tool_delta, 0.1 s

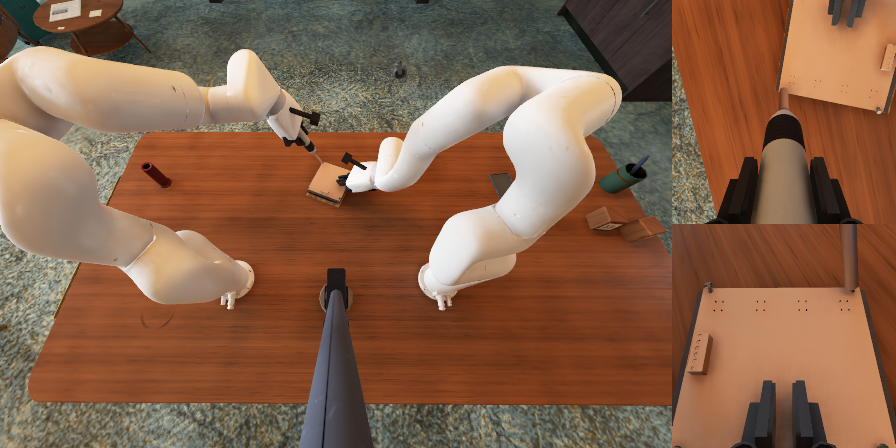R 30 729 512, -71 64 31, 40 0 91, 10. L -115 574 578, 32 93 19, -22 27 -94, 31. Camera 786, 0 91 42, 100 0 0

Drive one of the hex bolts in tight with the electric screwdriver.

R496499501500499500500 L500501503500500500469
